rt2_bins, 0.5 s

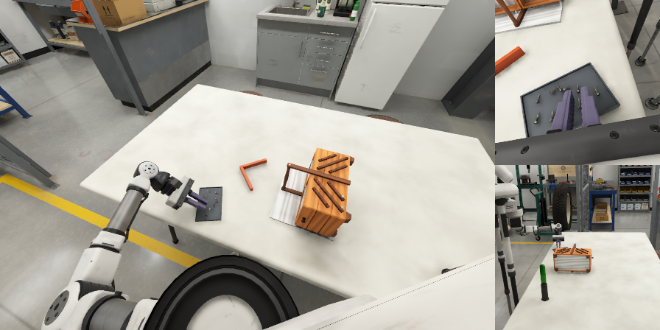R 626 43 32, -38 -69 -61, -87 49 0, 12. Base. Head -16 49. Camera 245 -21 661, 63 -18 -76, -27 -96 0

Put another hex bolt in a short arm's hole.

0 123 117 119 128 128 128 227 128 128 128 128 128
